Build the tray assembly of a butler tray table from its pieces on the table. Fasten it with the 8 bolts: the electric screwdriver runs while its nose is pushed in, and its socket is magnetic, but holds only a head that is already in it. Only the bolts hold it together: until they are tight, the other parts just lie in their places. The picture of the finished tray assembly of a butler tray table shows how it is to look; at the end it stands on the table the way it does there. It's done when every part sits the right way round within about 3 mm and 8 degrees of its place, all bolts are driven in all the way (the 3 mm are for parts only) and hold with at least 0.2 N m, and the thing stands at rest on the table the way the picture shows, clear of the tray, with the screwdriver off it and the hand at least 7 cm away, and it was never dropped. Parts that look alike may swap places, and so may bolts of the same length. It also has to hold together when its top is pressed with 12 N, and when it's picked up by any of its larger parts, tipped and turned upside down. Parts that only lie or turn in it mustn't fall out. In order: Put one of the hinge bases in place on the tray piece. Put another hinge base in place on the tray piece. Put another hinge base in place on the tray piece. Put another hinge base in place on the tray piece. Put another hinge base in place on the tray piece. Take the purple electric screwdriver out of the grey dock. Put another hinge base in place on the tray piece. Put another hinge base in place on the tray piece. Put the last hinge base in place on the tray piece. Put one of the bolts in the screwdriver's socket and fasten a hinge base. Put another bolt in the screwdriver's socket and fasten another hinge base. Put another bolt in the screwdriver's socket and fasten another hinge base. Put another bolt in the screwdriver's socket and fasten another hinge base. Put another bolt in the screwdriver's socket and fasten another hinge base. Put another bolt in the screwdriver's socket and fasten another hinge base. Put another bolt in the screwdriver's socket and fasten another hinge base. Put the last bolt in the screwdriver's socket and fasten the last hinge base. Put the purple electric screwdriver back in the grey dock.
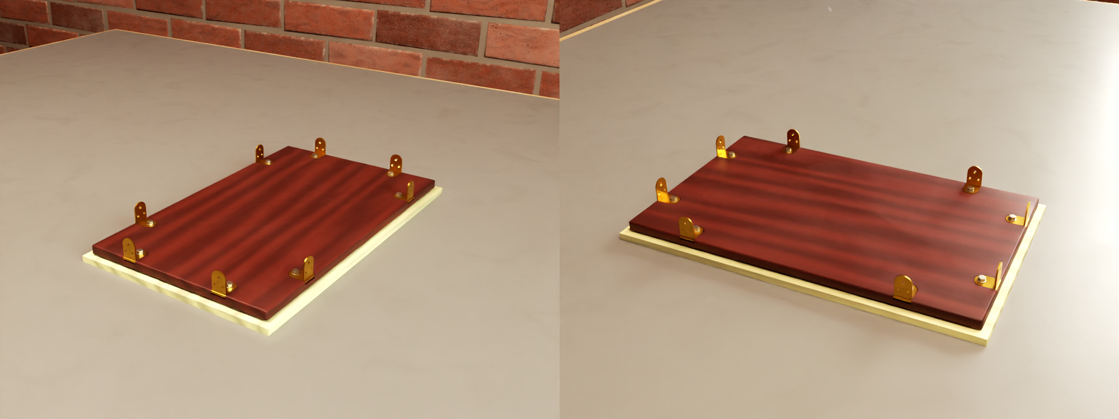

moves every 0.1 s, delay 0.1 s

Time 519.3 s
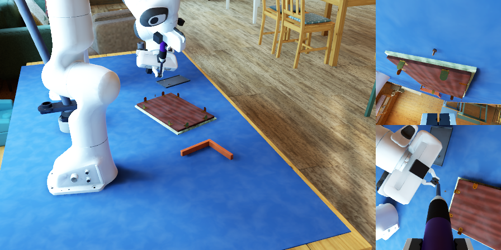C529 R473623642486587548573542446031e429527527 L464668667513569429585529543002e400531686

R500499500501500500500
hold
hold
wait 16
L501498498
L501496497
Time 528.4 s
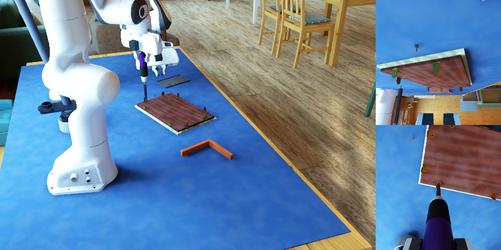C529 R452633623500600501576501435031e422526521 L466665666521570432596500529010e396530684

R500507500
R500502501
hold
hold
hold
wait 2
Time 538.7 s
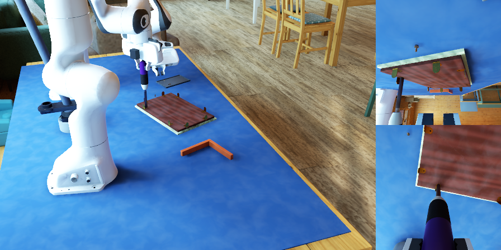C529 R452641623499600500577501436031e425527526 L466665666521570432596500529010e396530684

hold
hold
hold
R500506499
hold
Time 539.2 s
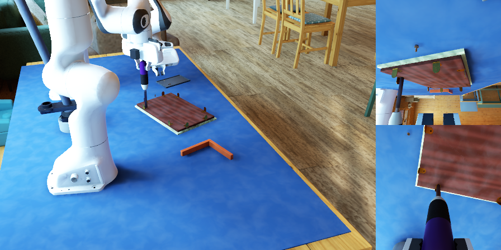C529 R452641623499600500577501436031e425527526 L466665666521570432596500529010e396530684

hold
hold
hold
hold
hold
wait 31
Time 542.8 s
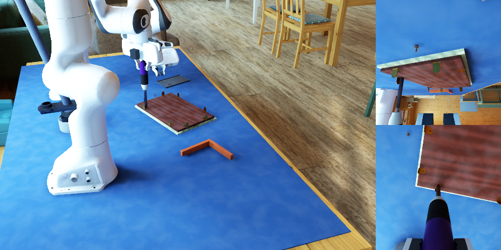C529 R452641623500600500577501436031e425527526 L466665666521570432596500529010e396530684

R501504499501500500500 L500501499
R502500498501500501500 L499502498
R505497495503500502500 L498504495500501499500
R508498492505500504500 L497507493502503498500
R513500488507501507500 L497507492505507495500
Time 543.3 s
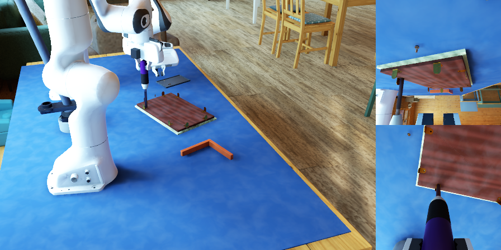C529 R453640622497600503577504436031e424526525 L465666665521570432596499528010e397530684

R517501486508501510500 L498505494507510492500
R520503483510500511500 L498503496508512490500
R522504482510500512500 L498503497509514490500
R522506483510501512500 L499502497509514490500
R520507485508501510500 L500503498509514491500
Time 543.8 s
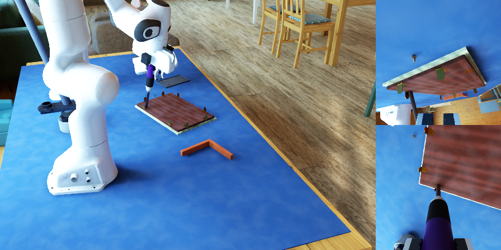C529 R462642614478595520574530439031e425525520 L464669662519575437598482508010e398530682

R515506487507501508500 L499503498509514491500
R512505489506501506500 L499503498509514491500
R507503493504500504500 L499503498509514492490
R503499496502500503500 L499503499509515492500
R503494497 L499503498509515492500
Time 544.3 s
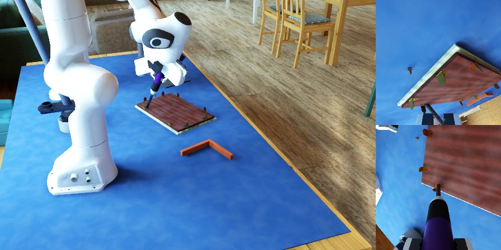C529 R469645607464587533567549444031e429526521 L464670661517582445592467478009e398530680

R504491496501500501500 L499503498508515493500
R507486493500500500500 L499503498508515493500
R511480487499500499500 L499503499508516493500
R518476479497500496500 L499503498508516493500
R524476469495500494500 L499504498508516494500
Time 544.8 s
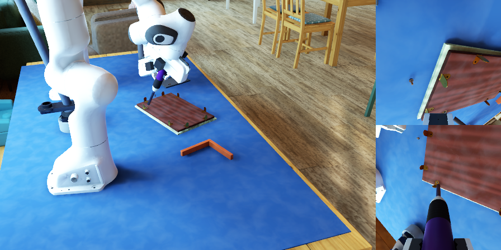C529 R472639604464587533567549444031e426525516 L463672660514587453575460447000e399531678

R527478462494500493500 L499504498508516494500
R528480458494500493500e486500475 L499503498508516494500
R525481456493500493500 L499502499508516495500
R521481453493500493500 L500503499508516495500
R515480450493500492500 L500503499507516495500
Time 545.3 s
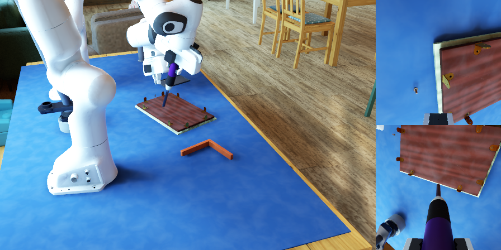C529 R485628583475594524572534439031e417525502 L463674659511592463550462422000e400531676

R508481448493500493500 L500503499507517496500
R502481448492500493500 L499503499507517496500
R498482449492500493500 L499503499507517496500
R496481453493500492500 L499503499507517496500
R494482456493500493500 L499503499507517497500
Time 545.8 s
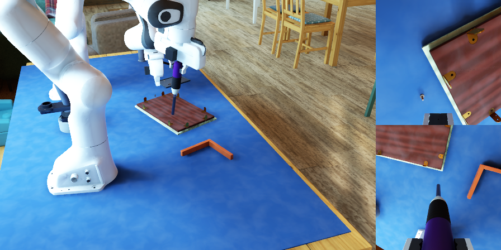C529 R489618556489599511575516436031e398529489 L462675658508596472519471406000e402532675

R494484460493500494500 L499503499507517498500
R493486465494500495500 L500503499507518498500
R493489471496500497500 L499503499506518498500
R494491478498500498500 L499503499506518498500
R496493486 L499504499506518498500
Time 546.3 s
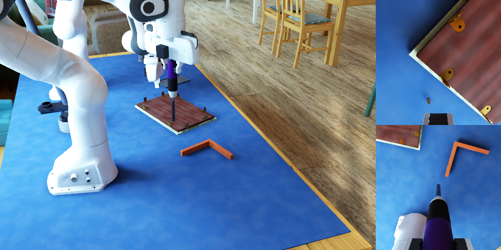C529 R485610536499600502576501435031e379540482 L462677658505598482485483403000e403533673

R498496493 L499503499506517499500
R499498497 L499503500506517500500
R500499499 L500503500506518500500
L500504500505518500500
L500504499505517500500
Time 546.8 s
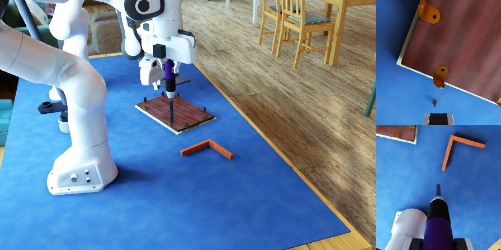C529 R484609532500600501576500435031e375543481 L461679658502600493452495412000e404533671

L500505499504515500500
L499507500503512501500
L499508501503508501500
L500508500
L500506499
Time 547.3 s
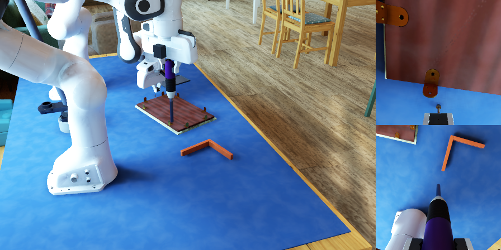C529 R484609532500600501576500435031e375543482 L461682658500600499433499426000e407535668

hold
L500500500
hold
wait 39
L499501500500498500500
L498501500500496500500
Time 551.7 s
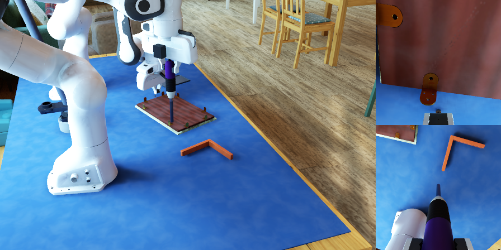C529 R484609532500600501576500435031e375543482 L461684657500600500432500427000e408536667

L497500500500492500500
L498500500500489500500
L498500500500485500500
L499501500500482500500
L499500499500482500500
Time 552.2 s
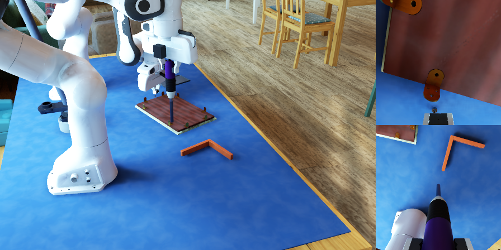C529 R484609532500600501576500435031e375543482 L460684657500600500448500414000e408536666

L498500499500482500500
L497500500500482500500
L497501501500482500500
L498500501500482500500
L498500500500482500500
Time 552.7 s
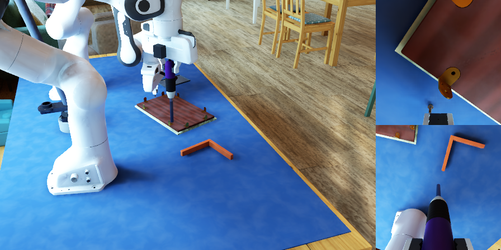C529 R484609532500600501576500435031e375543482 L459684657500600500478500403000e407536664

L498500500500482500500
L497500500500481500500
L497500500500481500500
L498500500501482500500
L498500500501482500500
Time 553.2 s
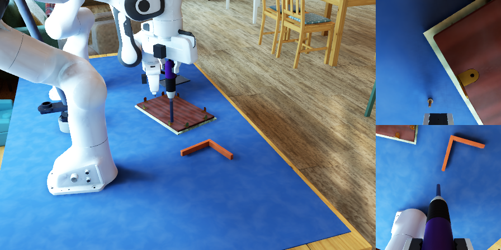C529 R484609532500600501576500435031e375543482 L458684657500600499513499401000e406536663

L498500500500482500500
L498501500500482500500
L498501500500482500500
L497501501500484500500
L497500501500486500500
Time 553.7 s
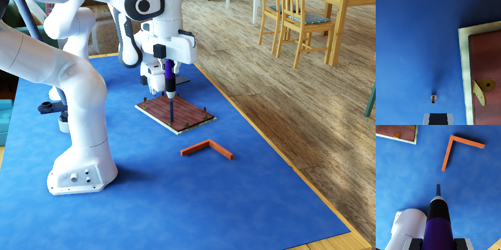C529 R484609532500600501576500435031e375543482 L456685658500600500549500413000e405536660

L498500500500491500500
L498501499500495500500
L498503500
L499504500
L500504500
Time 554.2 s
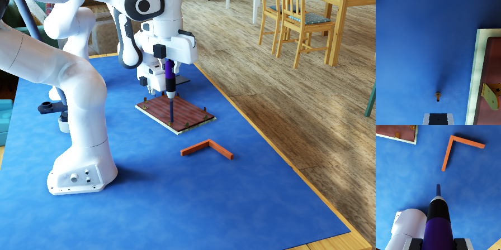C529 R484609532500600501576500435031e375543482 L455685658500600500560500420000e405536659

L500503499
L500502500
L501502500
L500502501
hold
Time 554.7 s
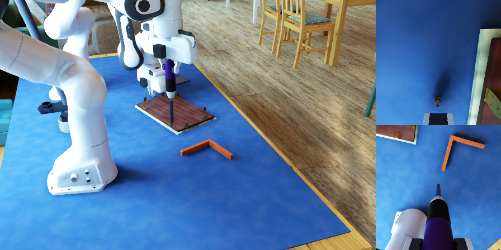C529 R484609532500600501576500435031e375543482 L455687657500600500560500420000e407538659

L500501500
L500501500
L500501501
L501500502
L502500502
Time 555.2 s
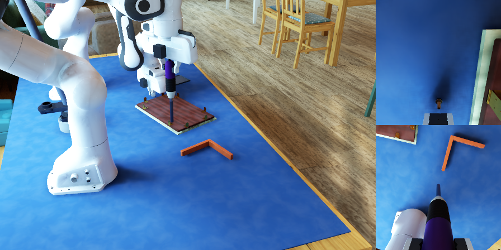C529 R484609532500600501576500435031e375543482 L455687658500600500560500420000e408538659

L502500502
L502500501
L502500501
L502500501
L502500501
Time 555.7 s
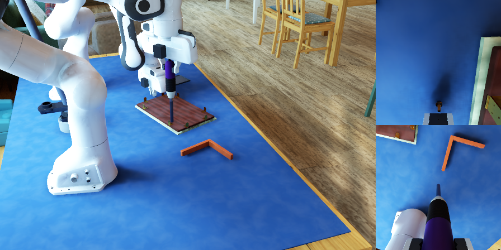C529 R484609532500600501576500435031e375543482 L456687659500600500560500420000e408538659

L503500501
L503500502
L502500502
L502500502
L502500502
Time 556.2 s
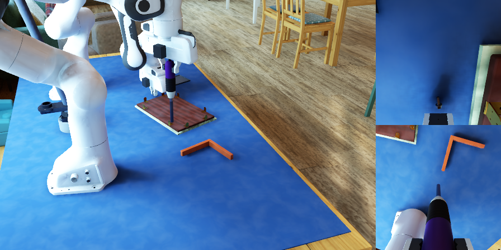C529 R484609532500600501576500435031e375543482 L458687659500600500560500420000e409538660

L502499502
L501497501
L502495500
L504494502
L505494504500500500514
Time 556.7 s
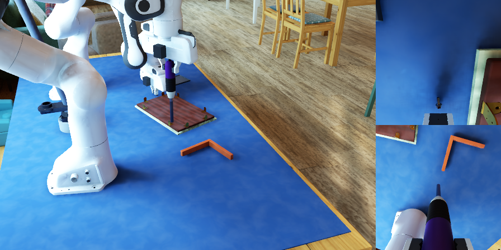C529 R484609532500600501576500435031e375543482 L459686660500600500560500420000e408538660

L506495505500500500510
L506497504
L505499504
L504501502
L502501501
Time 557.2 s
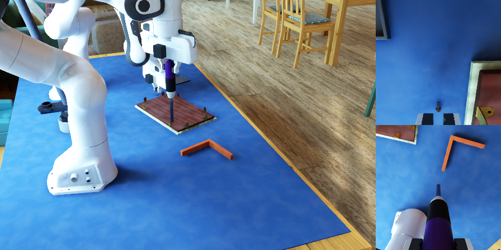C529 R484609532500600501576500435031e375543482 L462684662500600500560500420010e407537661

hold
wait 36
L500500500500499500500
L501503502500495500500
L502507504500491500500e507506494
L502509503500493500500
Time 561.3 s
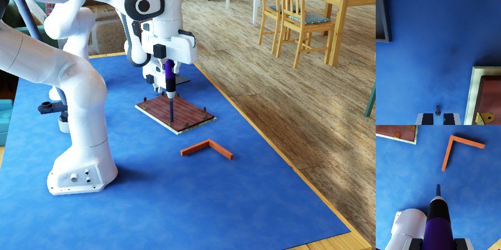C529 R484609532500600501576500435031e375543482 L462685663500600500564500423010e408538661

L501508500
L500506500
L499504500
L500502500
L500502500
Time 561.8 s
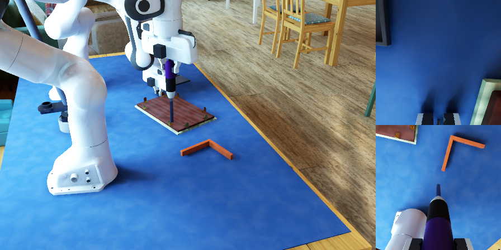C529 R484609532500600501576500435031e375543482 L463689663500600500567500426010e412540659

hold
hold
hold
L500500501500499500490
hold
L500500500500500500500
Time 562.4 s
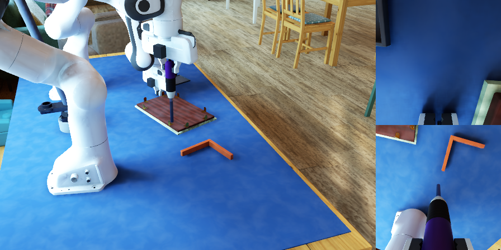C529 R484609532500600501576500435031e375543482 L463689664500600500567500426002e412541659

hold
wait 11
L500500500500500500514
L500500500500500500507
hold
hold
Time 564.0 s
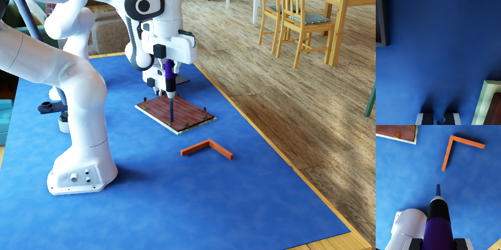C529 R484609532500600501576500435031e375543482 L463689663500600500567500426010e412541659

hold
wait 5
L500501499
hold
L500500500500500500492
hold
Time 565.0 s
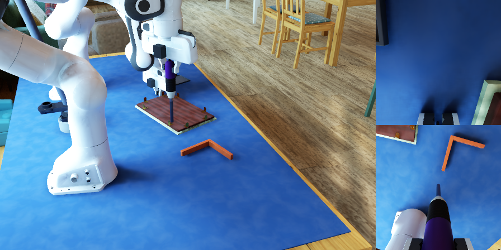C529 R484609532500600501576500435031e375543482 L463689663500600500567500426008e413541659

hold
hold
hold
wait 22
R500497500 L500499500
R500493500 L499497499
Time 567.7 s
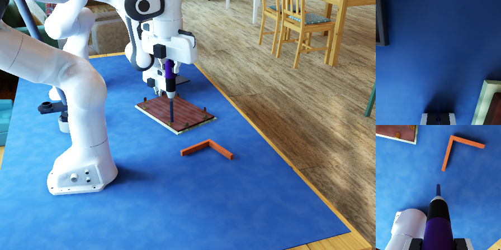C529 R484609532500600501576500435031e375543482 L463689663500600500567500426002e412541659

R503489507 L500493499500499500500
R506486518501500501500 L501487500499498500500
R509490531503500501500 L500485500496494500500
R510498543506499501500 L499487500493488499500
R510506549507499502500 L500490500491485500500
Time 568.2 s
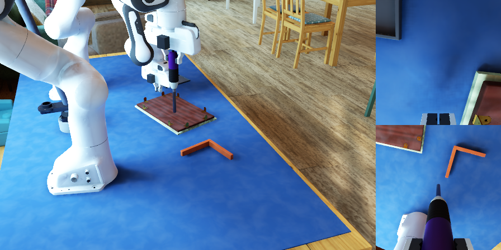C529 R487604539499600503576502435031e380539483 L463684663501600497570498429002e408537661

R510509549507500502500 L500491500491484500500
R509509550507500502500 L501492500490484501500
R507508550508500502500 L501493500490484501500
R504509550508500502500 L501493501490484502500
R503509550508500502500 L499493501490484502500
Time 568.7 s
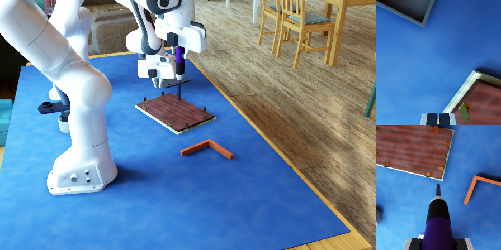C529 R492608566495599515576513436031e399529490 L463679663504598481588487454002e405534668

R500509551508500502500 L499492502490485503500
R496509552508500502500 L500492502490485504500
R492509551508500502500 L500492503490485504500
R489510549507500502500 L500492504489485504500
R487510548507500502500 L500493505489485505500
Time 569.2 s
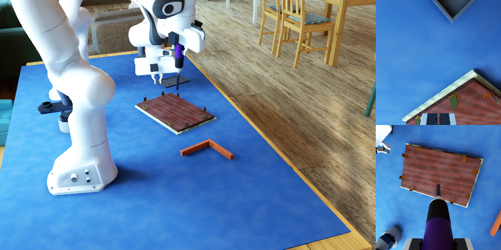C529 R490614596491595529575526439031e414525502 L463675664507593463598487487002e401532673

R485510548508500502500 L499494506489486505500
R483510548508500502500 L500494505489486505500
R481509547508501502500 L500494505489486506500
R480508545508501501500 L500494505489487507500
R481508543507500501500 L500495506489487507500
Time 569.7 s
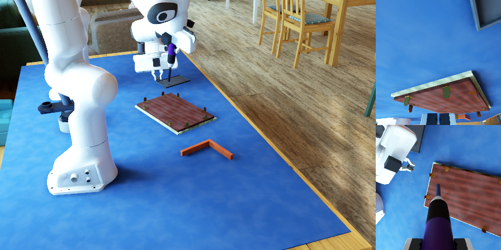C529 R483619619487591540574535442031e423525514 L462672667510585449599497514002e399531677

R482507539506500502500 L500496506489487508500
R485505533505500501500 L500496506489487508500
R488502525 L501494505489488508500
R492501518502500500500 L501494505489489508500
R496500512 L502494500490491507500
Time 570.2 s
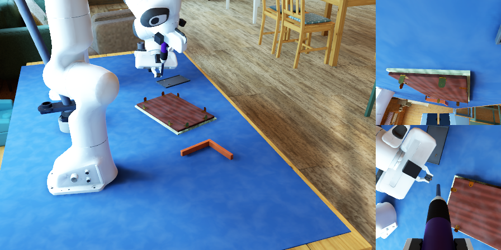C529 R474623638486587547573541446031e428527525 L463669670512575435592517536002e399531681

R498499507 L503496494492493506500
L504497491495495504500
L503499491
R501499500 L502499494
L501500497
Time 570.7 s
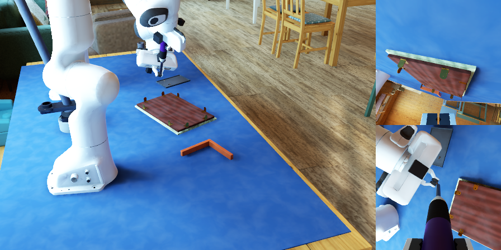C529 R473623642486586548573542446031e429527527 L464667667513568428585530544002e400531682

hold
hold
L500499500
hold
L500500500
hold
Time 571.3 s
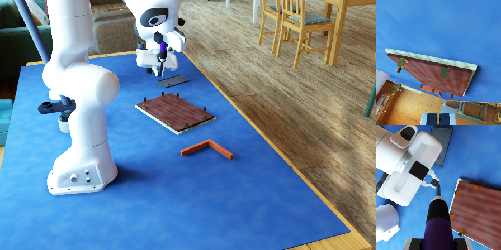C529 R473623642486586548573542446031e429527528 L464667667513568428585530543002e400531681

hold
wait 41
L501499498
L501498497500500501500
L501497497
L500497499
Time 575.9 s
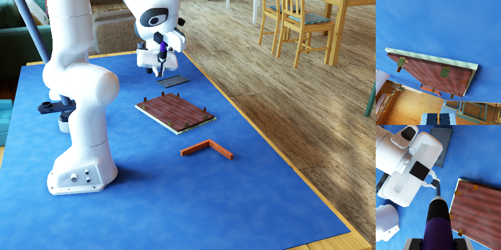C529 R473623642486586548573542446031e429527528 L464667666513568428585530543002e400531681

L500497499
hold
L500498499500500499500
L500498499500501497500
L500498499501503494500
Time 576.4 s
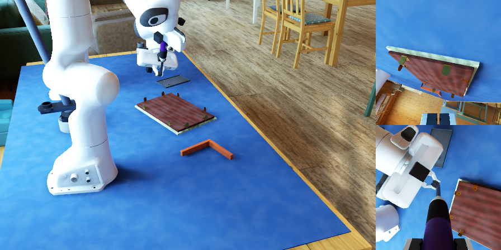C529 R473623642486586549573542446031e429527527 L464666665513568428585530544002e399531681

L501499499502506491500
L502499500503507488500
L503499500504508486500
L503499500504508486500
L502498499503507489500
